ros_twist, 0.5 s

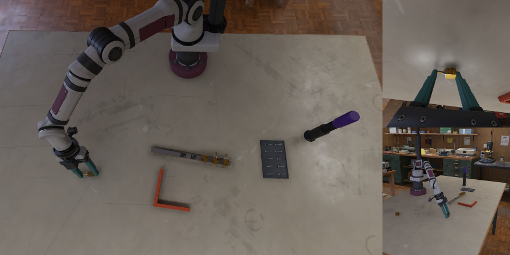R 501 -363 21, 42 5 -91, -13 99 -1, 45. Camera 559 9 781, -30 1 -95, -1 100 1

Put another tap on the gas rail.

twist: {linear: {x: -0.116, y: 0.081, z: 0.036}, angular: {x: 0.00, y: 0.00, z: 0.53}}
gripper: {position: 0.035}
